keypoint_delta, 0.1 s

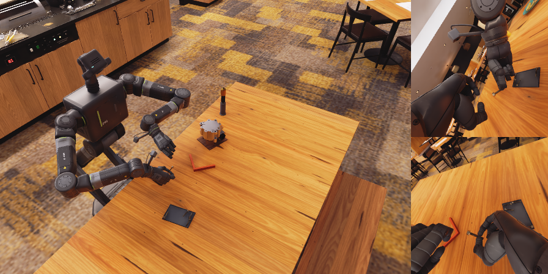R -209 1212 1063, 25 57 78, 74 41 -53, 0, tips 17 38 106, 19 53 107, 7 45 62, -10 43 56, -22 42 51. L -196 1153 1108, 55 81 -21, -31 43 85, 8, tips 18 -31 106, 18 -64 108, 6 -43 74, -10 -40 66, -21 -39 59. Base. Camera 1383, -1 67 74, 100 2 0

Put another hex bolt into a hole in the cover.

R500500500496498502503502498t500504498i500495497r500500500l500500500 L489506478488505487485509494t500500501i500500500m499500500r500500500l500500499 B500500500
